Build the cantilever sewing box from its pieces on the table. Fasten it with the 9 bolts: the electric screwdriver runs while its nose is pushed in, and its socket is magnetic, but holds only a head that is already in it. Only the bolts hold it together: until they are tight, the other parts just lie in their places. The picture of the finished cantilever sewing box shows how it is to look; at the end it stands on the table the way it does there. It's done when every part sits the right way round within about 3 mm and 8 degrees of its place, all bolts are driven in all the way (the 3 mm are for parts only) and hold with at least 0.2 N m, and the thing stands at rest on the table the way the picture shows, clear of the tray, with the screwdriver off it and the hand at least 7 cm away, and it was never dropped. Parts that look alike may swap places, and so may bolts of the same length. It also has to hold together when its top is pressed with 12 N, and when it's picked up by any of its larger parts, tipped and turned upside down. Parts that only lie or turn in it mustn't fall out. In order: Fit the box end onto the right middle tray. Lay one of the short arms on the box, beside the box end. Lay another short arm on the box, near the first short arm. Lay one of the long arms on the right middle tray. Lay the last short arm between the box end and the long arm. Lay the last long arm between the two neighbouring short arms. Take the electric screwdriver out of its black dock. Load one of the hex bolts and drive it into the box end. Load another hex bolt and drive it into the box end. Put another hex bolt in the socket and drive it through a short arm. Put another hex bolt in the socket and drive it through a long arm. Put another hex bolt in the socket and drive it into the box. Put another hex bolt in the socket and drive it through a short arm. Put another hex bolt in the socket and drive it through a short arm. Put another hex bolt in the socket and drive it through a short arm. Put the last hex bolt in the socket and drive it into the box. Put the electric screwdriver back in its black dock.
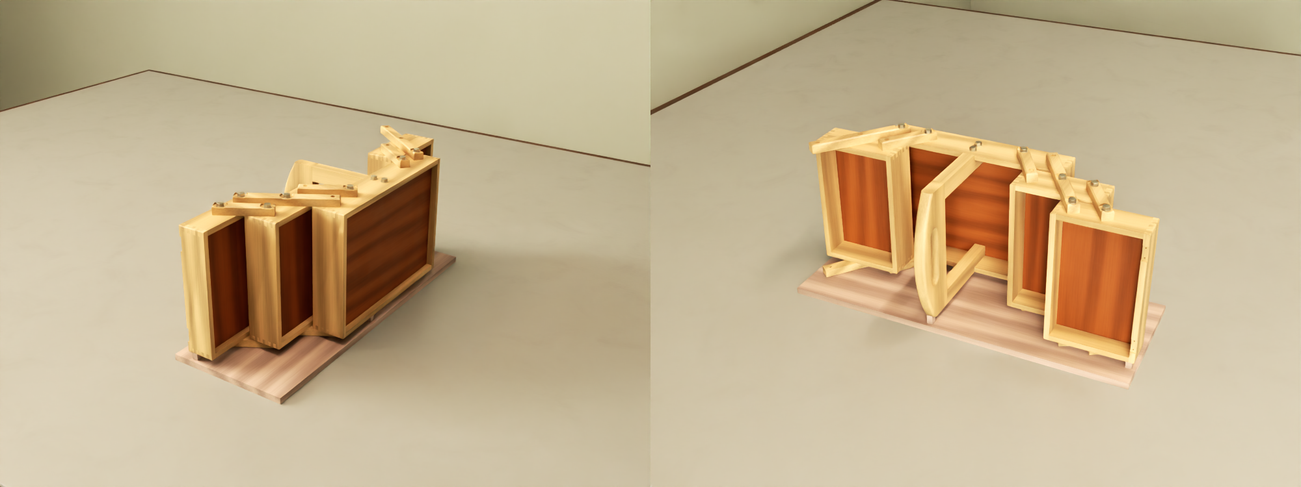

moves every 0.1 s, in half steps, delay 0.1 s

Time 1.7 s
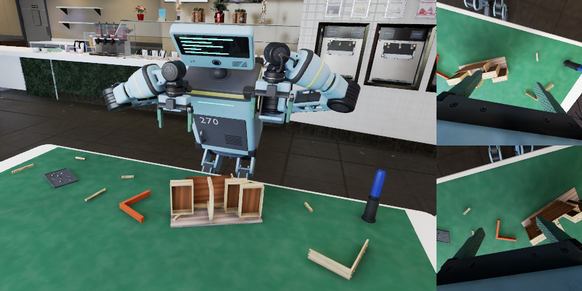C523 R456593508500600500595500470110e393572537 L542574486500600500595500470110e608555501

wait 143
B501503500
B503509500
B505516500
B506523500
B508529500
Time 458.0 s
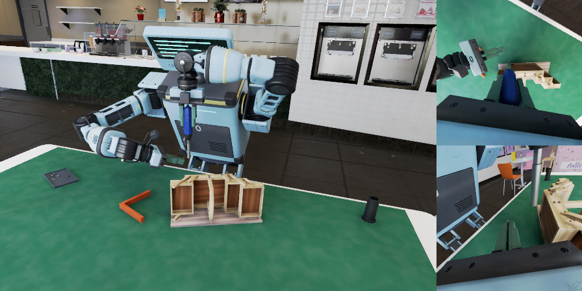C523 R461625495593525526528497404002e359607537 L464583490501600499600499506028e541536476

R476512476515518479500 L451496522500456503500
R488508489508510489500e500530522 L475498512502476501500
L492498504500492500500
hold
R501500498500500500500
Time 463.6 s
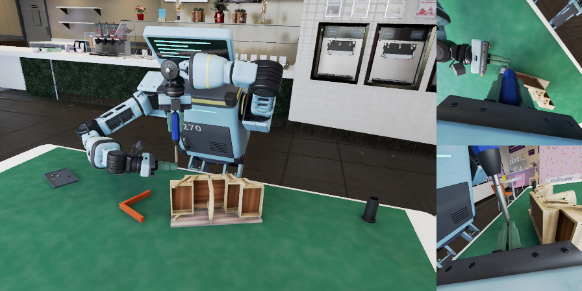C523 R459626492596516522522500402002e359613542 L458590492500600500598500520028e533538475

L500506500500520500500
L499502502500532500500
L499502502500544500500
L500500503500558500500
L503502502500568500500
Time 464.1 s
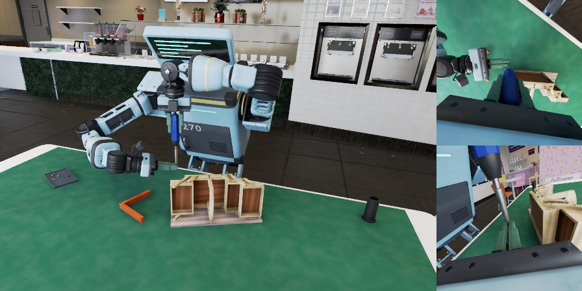C523 R459626492596517521522500402002e359613542 L458591493500600499598500479028e533542473

L503502500500574500500e497520491
L502502497501578498500
L500502497500582500500
R499498502 L498502499500584500500
L497502500498584499500e490518493
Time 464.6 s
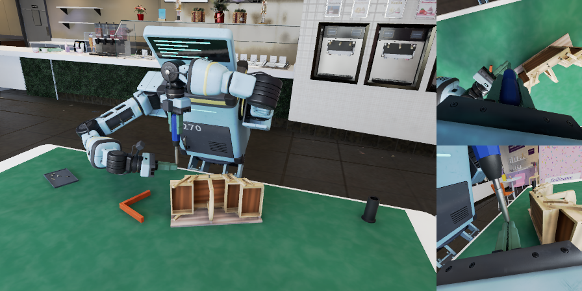C523 R459626492596517521522500402001e359613542 L458591492500600500557500418028e531549470

L499502502500580500500
L500500500500572500500
L500500500500554500500
L500500500499528502500
hold
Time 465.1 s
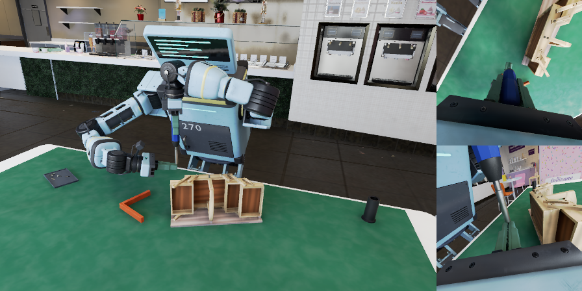C523 R459626492596516522522500402002e359613542 L458592492500600500513500401028e530553468

hold
L500500500500500500500
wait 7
R500498500501500498514
R500500500500500500507
hold
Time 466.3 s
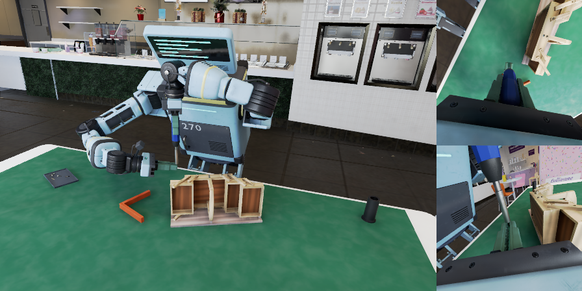C523 R459626492596516522522500402008e359613542 L458592492500600500512500401028e530553468

R500502500500500500500
R500500500
R490498498 L500490500
R470496494497500500500 L500478500
R447500492483496503500 L504464498e506468512
